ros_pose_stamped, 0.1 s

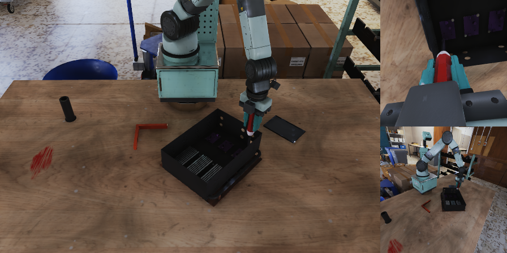R 376 224 172, 2 1 -100, -69 -73 -2, 27. Camera 1176 1 897, -74 1 -67, 1 100 0
pose: {position: {x: 0.3757, y: 0.2241, z: 0.1721}, orientation: {x: -0.929, y: 0.370, z: -0.009, w: 0.008}}
gripper: {position: 0.0270}

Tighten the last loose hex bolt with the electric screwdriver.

pose: {position: {x: 0.3756, y: 0.2242, z: 0.1723}, orientation: {x: -0.929, y: 0.370, z: -0.009, w: 0.008}}
gripper: {position: 0.0001}
